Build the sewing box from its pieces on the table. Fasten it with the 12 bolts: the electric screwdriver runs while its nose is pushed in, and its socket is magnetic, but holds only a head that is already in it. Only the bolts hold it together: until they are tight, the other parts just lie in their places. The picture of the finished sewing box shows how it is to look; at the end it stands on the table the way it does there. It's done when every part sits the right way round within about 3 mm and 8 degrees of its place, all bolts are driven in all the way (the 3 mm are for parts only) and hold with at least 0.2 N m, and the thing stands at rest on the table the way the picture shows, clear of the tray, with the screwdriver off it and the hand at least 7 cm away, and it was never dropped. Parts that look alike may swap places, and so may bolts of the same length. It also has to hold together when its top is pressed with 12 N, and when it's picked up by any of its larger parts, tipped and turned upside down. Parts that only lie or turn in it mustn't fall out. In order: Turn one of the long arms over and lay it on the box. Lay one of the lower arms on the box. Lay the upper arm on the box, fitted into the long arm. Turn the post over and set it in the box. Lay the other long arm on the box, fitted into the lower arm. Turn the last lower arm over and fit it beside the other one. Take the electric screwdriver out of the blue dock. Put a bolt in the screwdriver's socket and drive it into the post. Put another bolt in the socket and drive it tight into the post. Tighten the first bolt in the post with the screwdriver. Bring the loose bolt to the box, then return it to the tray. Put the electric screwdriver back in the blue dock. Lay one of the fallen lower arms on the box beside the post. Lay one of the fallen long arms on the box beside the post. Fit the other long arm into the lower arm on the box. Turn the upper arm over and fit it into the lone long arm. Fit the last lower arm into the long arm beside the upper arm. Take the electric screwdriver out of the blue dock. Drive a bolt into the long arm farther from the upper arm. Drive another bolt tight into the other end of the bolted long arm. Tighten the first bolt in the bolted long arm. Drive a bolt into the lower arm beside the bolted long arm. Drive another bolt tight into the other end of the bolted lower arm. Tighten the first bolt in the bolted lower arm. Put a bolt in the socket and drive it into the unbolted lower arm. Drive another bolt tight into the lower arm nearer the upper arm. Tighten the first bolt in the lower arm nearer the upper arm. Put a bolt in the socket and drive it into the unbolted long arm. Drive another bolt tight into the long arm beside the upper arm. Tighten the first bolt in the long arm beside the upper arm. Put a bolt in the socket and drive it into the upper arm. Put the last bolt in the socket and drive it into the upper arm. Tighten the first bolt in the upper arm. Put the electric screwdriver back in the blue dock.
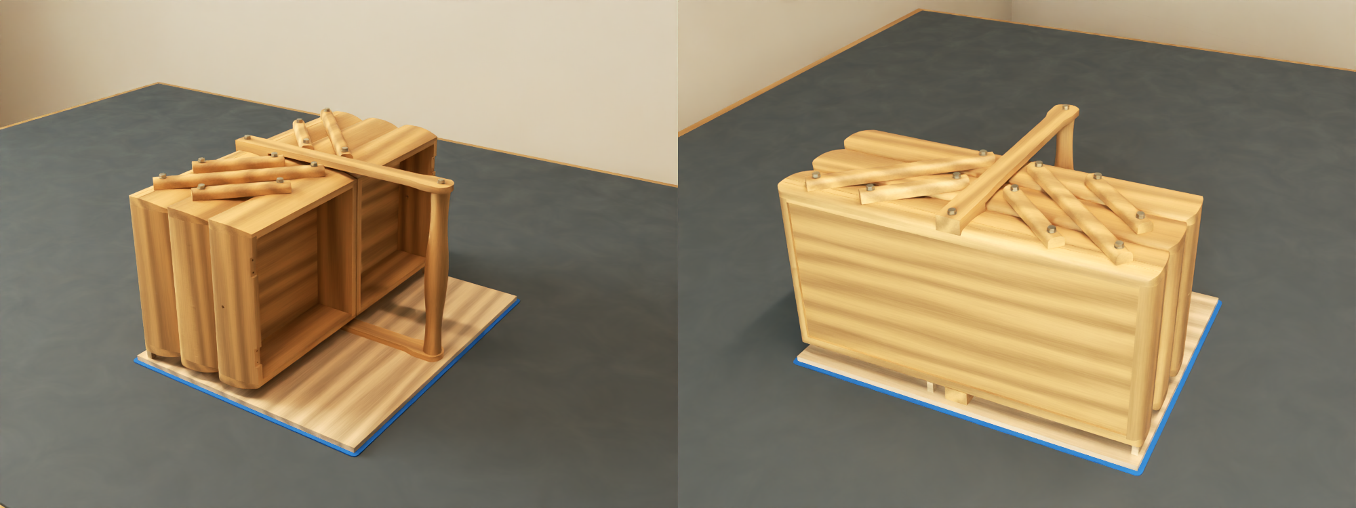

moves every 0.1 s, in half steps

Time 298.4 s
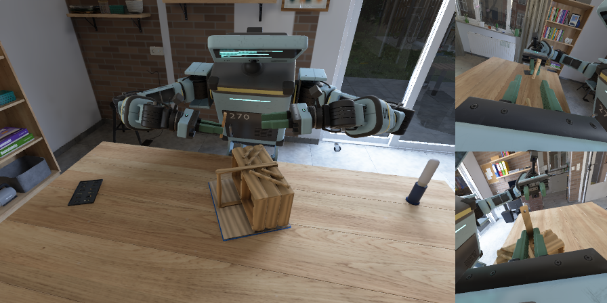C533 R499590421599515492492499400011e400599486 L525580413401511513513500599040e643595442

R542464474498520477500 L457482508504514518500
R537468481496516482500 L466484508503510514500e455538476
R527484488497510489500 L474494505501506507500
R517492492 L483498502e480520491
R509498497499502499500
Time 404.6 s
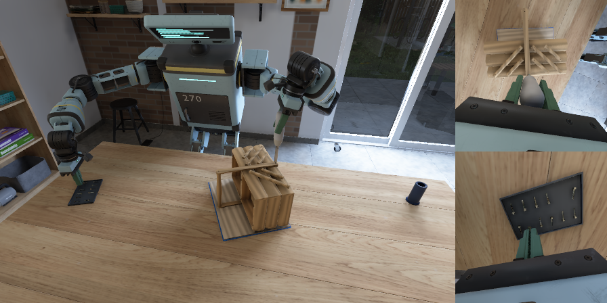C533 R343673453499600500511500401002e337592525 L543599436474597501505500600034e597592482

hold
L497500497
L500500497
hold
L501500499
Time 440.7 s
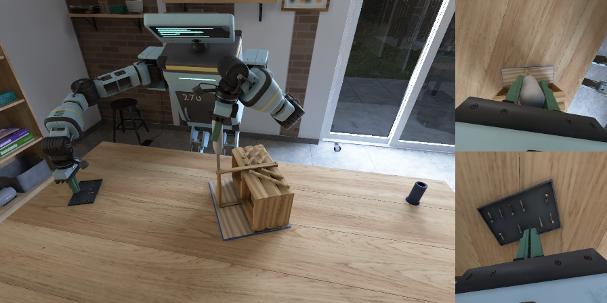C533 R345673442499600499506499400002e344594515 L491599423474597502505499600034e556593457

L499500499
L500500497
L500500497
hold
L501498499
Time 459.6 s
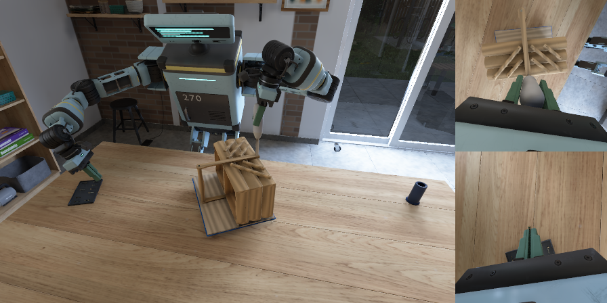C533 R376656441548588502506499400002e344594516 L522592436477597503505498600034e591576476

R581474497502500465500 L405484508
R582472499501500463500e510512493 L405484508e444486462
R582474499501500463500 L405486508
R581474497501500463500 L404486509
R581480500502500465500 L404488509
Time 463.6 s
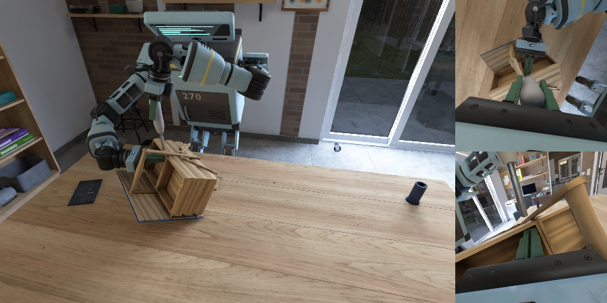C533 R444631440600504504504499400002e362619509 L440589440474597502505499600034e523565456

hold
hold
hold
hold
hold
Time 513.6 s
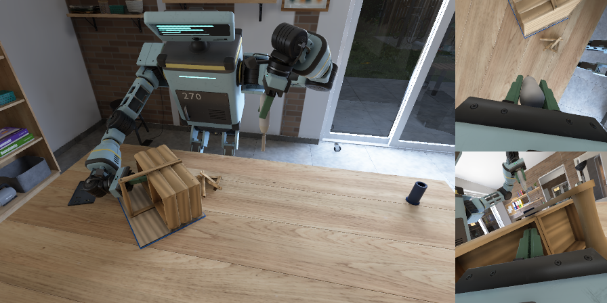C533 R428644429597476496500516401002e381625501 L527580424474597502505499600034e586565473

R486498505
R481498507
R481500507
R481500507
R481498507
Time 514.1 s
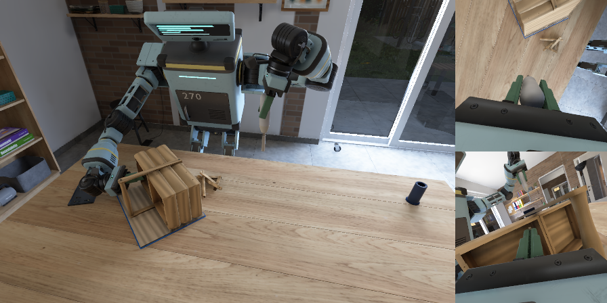C533 R423644431597476496500516401002e378625502 L527580424474597502505499600034e586565474

R481498507
R480498505
R480498505
R480498505
R483498505
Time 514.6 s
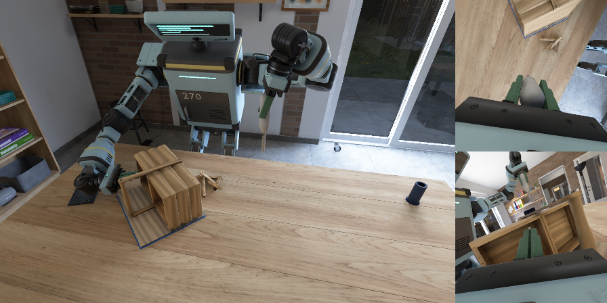C533 R418643432597476496500517401002e376625503 L527580424474597502505499600034e586565473

R483498505
R481496507
R481492507
R486482508
R490468510
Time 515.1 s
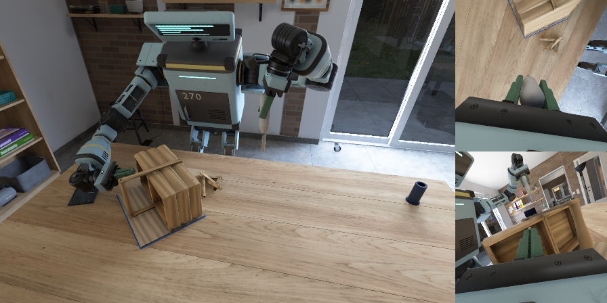C533 R413640434597476496500516401002e372624505 L527580424474597502505499600034e586565474

R490458510
R491452511
R493450513
R493450513
R491450511
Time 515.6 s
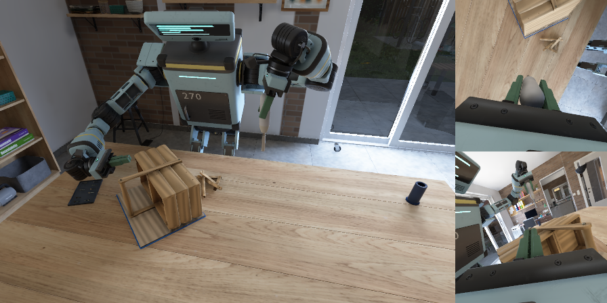C533 R411627437597476496500516401002e360622513 L527580424474597502505499600034e586565474

R491452511
R494460508
R497472506
R499484504
hold
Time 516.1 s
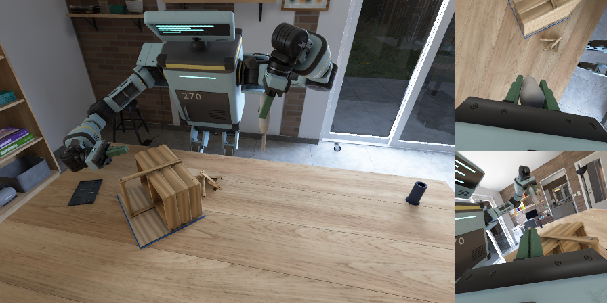C533 R410619438597476496500516401002e355619516 L527580424474597502505499600034e586565474

hold
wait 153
R497496500
R494490500500500503500
R486490503498498510500
R477494505500496517500
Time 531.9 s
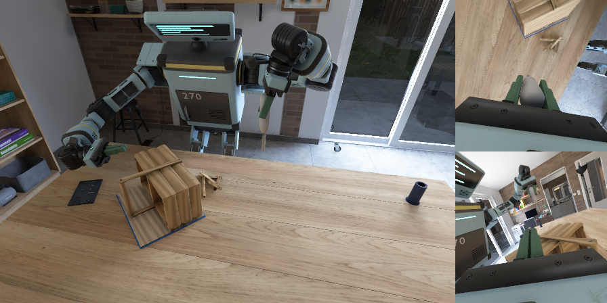C533 R409617438598479497500516401002e354617516 L527580424474597502505499600034e586565473

R469504505498494524500
R460514505497492528500
R457522505497492531500
R456526506498492532500
R456530506497492534500
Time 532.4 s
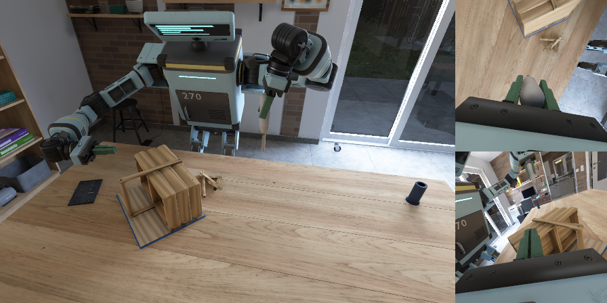C533 R397623440600508504503513401002e351607513 L527580424474597502505499600034e586565473

R457532505497492534500
R459534503497492534500
R459534503497494534500
R457536505497494534500
R456536506497494534500
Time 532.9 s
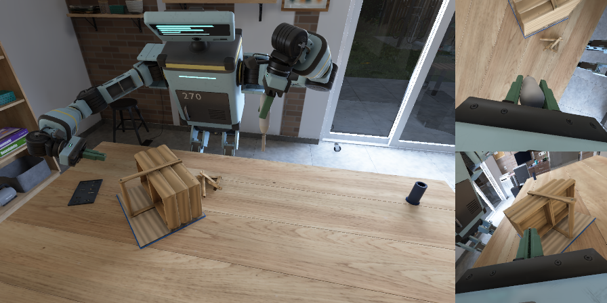C533 R385632441592539509506510401002e351600510 L527580424474597502505499600034e586565473

R457536505495492532500
R459538503495494532500
R459538503497494534500
R457540505495494535500
R459540503494494534500
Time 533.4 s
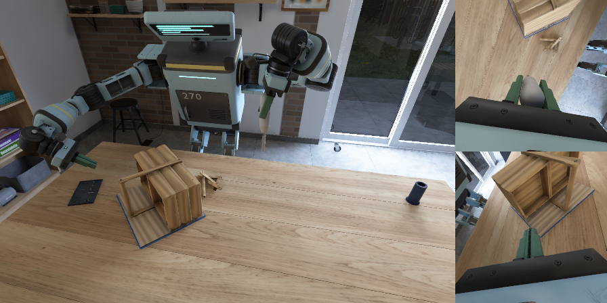C533 R375642441576564512508508401002e351597509 L527580424474597502505499600034e586565473

R459542503495494532500
R459540501494494534500
R460540502494496534500
R460540502494496534500
R459540503494496534500
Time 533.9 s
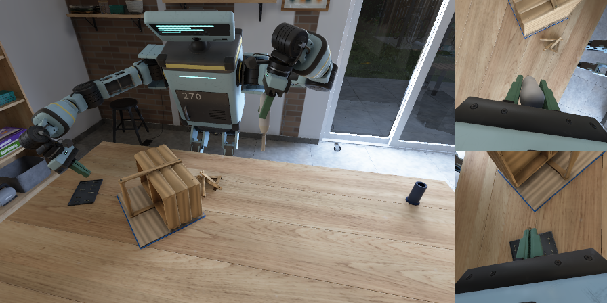C533 R363653442552585510511505401002e349595511 L527580424474597502505499600034e586565473

R460540502494496534500
R460540502494496534500
R463540502494496534500
R463540502492496532500
R465540501492496532500
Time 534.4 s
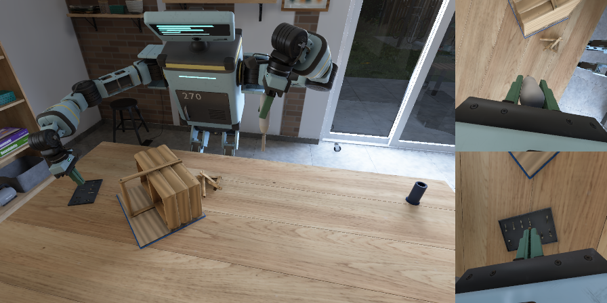C533 R353664442523597505514502401002e346595514 L527580424474597502505499600034e586565474

R467540501492496532500
R473538501494498528500
R479534501495498521500e499500501
R486526500498498513500
R493516498498500507500
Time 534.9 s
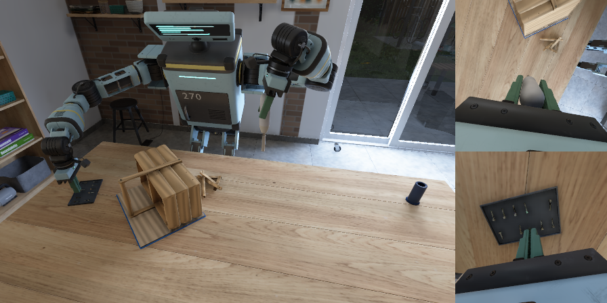C533 R346674442501600501517500401002e345595515 L527580424474597502505499600034e586565473

R497508500
hold
hold
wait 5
R500504500
R500508500
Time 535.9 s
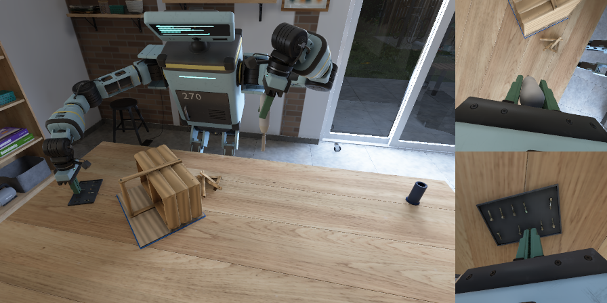C533 R346675442500600500516500401002e346596515 L527580424474597502505499600034e586565473

R500510500
R500508500
R500506500
R501504501
R501504501
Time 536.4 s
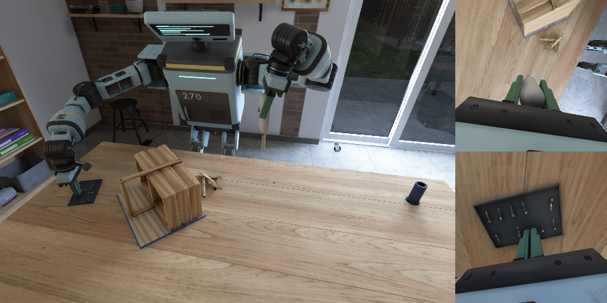C533 R346677442500600500516500401002e346597515 L527580424474597502505499600034e586565473

R500504500
R500504500
R500500500
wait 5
R500500500500500500508
hold
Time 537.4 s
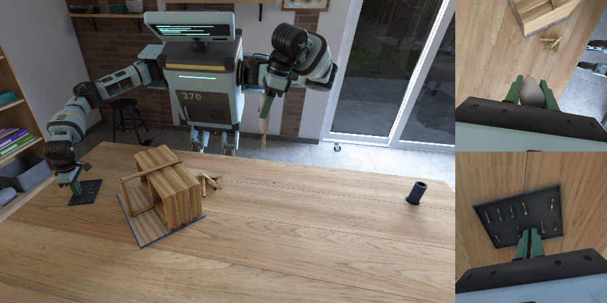C533 R346677442500600500516500401010e346597514 L527580424474597502505499600034e586565473

hold
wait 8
R500494500
R500490500
R499484501
R499482501
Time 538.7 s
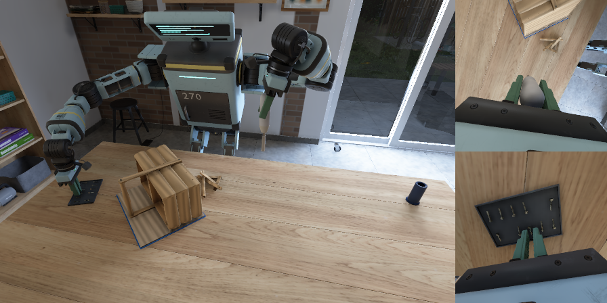C533 R346675442500600500516500401010e346596515 L527580424474597502505499600034e586565473

R500482500
R500486500
R500492500
hold
hold
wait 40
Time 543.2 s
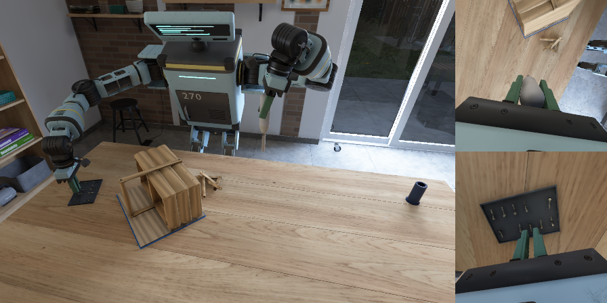C533 R346672442500600500516500401010e345595515 L527580424474597502505499600034e586565473

R500496500
R500490500
R500478500
R500470500
R500470500
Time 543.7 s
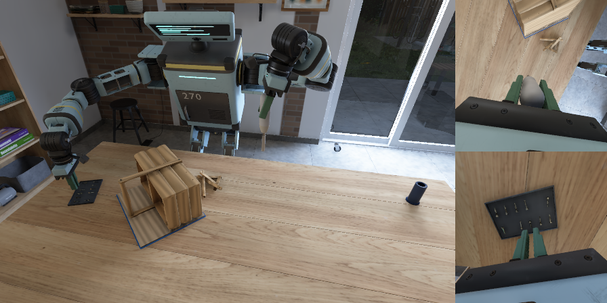C533 R346667442500600500516500401010e344593516 L527580424474597502505499600034e586565473

R500476500
R500486500
hold
hold
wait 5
R499488499 L500486503e493510493
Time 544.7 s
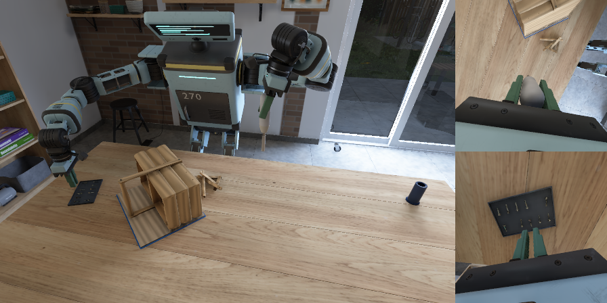C533 R346665442500600500516500401010e344591516 L527580424474597502505499600034e586565473

R499466499497500500500e504490507 L500466503497500500500e483512486
R499448499e513476510 L500450503
R499438496e523462506 L500440503e482468501
R501456501500500500500e530468502 L501454501500500500500e483470502
R501470501e530474502 L500468497e489468508
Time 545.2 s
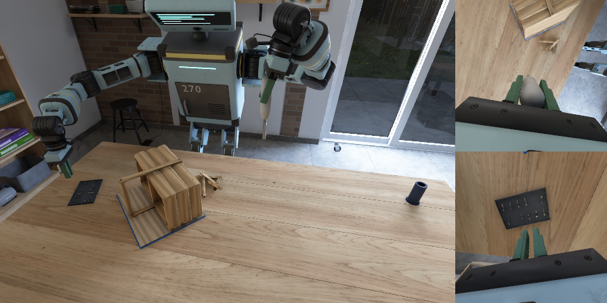C533 R346652441500600498516498401010e346585518 L527568425474597500505501600034e582561472

R500490506503500500500e527488499 L499484496503500500500
R501510507 L499504496504500499500
R501514504 L500510497
hold
hold
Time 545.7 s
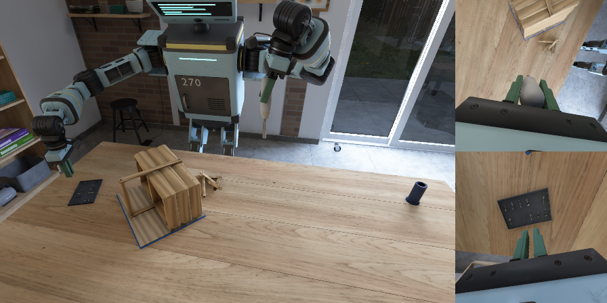C533 R346652442500600500516500401010e349584518 L527567424474597502505499600034e581557473

R500496500500500500500
hold
hold
hold
B500501500
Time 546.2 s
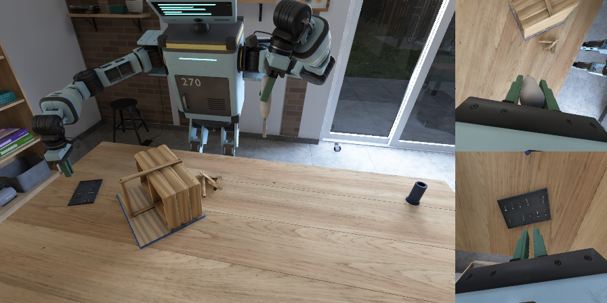C533 R346652442500600500516500401010e350584518 L527567424474597502505499600034e581557473

B500504500
B500510500
B500516500
B500521500
B500525500
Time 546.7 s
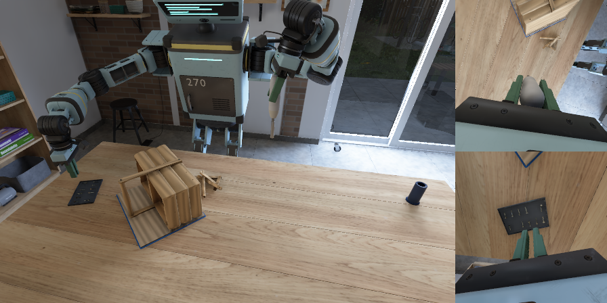C533 R355652440500600500516500401010e359584516 L536567422474597502505499600034e590557471

B500529500
B500532500
B500534500
B500535500
B500535500
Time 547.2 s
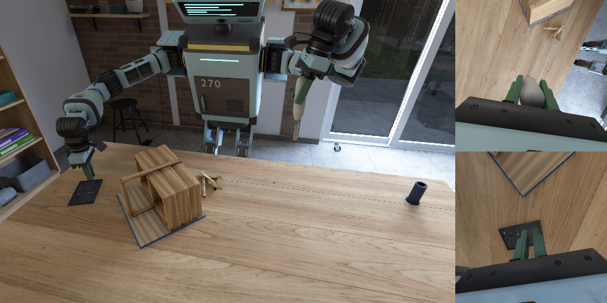C533 R371651436500600500516500401010e373584512 L553567419474597502505499600034e604557468

B500535500
B500535500
B500533500
B500530500
B500526500
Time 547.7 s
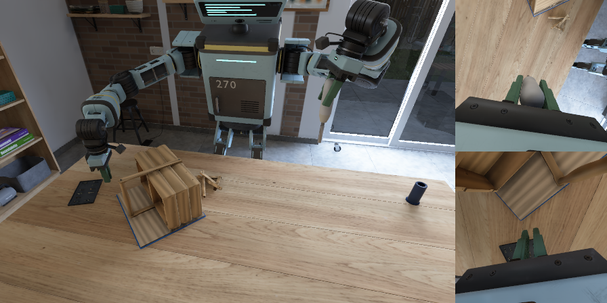C533 R389651432500600500516500401010e391584509 L570567415474597502505499600034e622557464

B500521500
B500516500
B500511500
B500506500
hold
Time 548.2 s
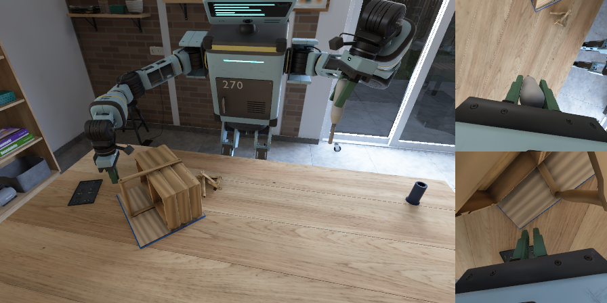C533 R395651431500600500516500401010e399584507 L577567413474597502505499600034e630557462

hold
hold
hold
hold
hold
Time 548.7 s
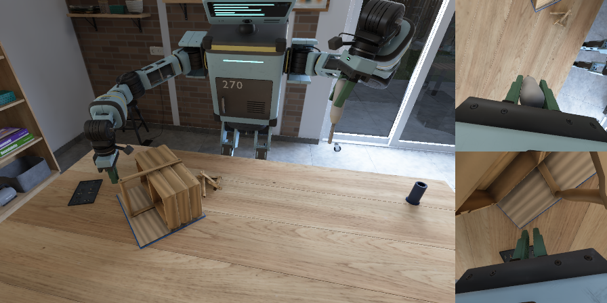C533 R395651431500600500516500401010e399584507 L577567413474597502505499600034e630557462

hold
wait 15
R500498500 L501494501
R500496500 L504490501e504490504
R500492503 L520488503e515484513
R499486504 L539490506e529482522
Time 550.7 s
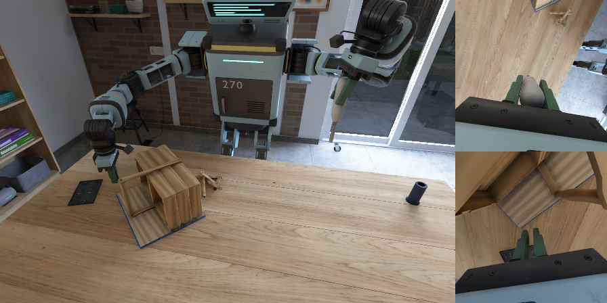C533 R395651431500600500516500401010e399583507 L578565414474597502505499600034e631555463

R500480506 L562496510e546482536
R503476509 L580508511e558484546
R500466508e487486512 L592514512e561488555
R498468516 L596528513
R497452511 L593522513
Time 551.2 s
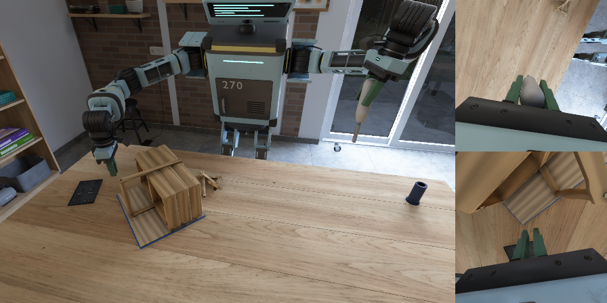C533 R395642433500600499516499401010e395580510 L600567417474596501505500600034e645553476

R501470521 L595542512
R501458518 L592534512
R500454520 L590534513
R500458523 L590538513
R498460524 L589540514
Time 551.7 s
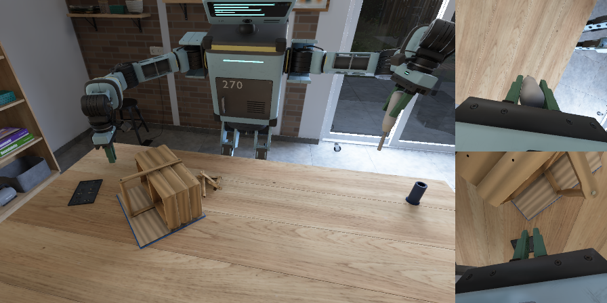C533 R395630439500600499516499401010e390575517 L627580422474597502505499600034e657560490

R497460525 L587542513
R497460525 L586544512
R500462525 L585546510
R500462525 L586548512
R498462527 L586548512
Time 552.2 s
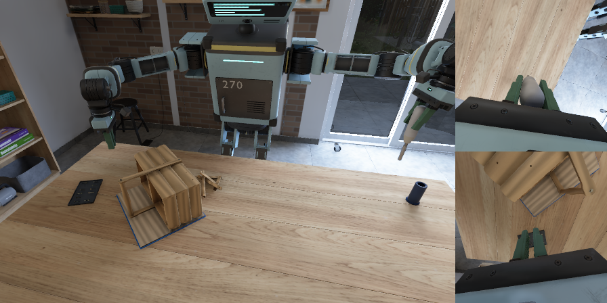C533 R394620446500600499516499401010e386571524 L651593425474596502505499600034e661563498

R499462528 L583550512499500499500
R498464527 L583552512
R497466525 L583554512
R498468524 L579556510
R498470521 L576558510
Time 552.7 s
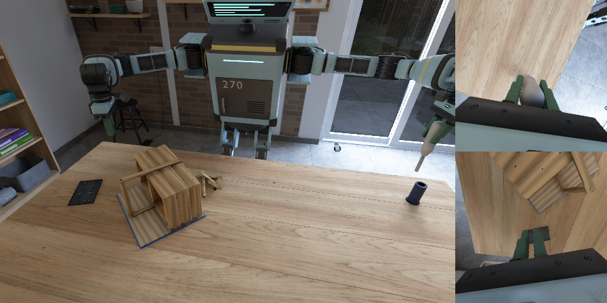C533 R393611453500600500516500401010e384568528 L671607429474597502505500600034e662564500

R498476516 L566556508
R498482513 L552552508
R500488508 L535538505
R500490506 L520522503
R499494504 L510510502
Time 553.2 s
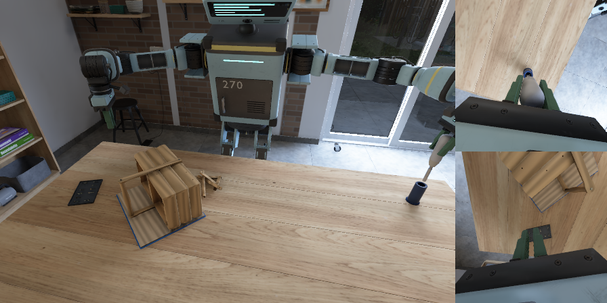C533 R393606456500600500516500401010e383567531 L684620431474597502505500600034e660567497

hold
hold
hold
L500498500
hold
R500500500
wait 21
L500500500
L499504499
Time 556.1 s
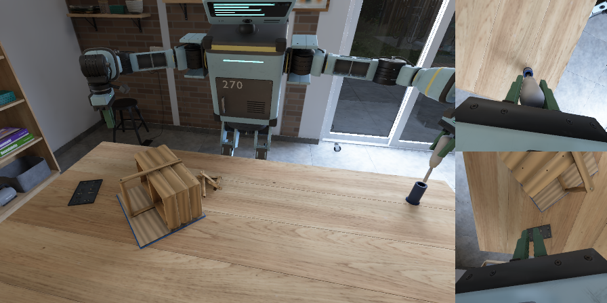C533 R393606456500600500516500401010e383567531 L685620431474597502505500600034e660567497

L497508500500500503500
L497514500
L497522500500500503500
L499530501
L500534500
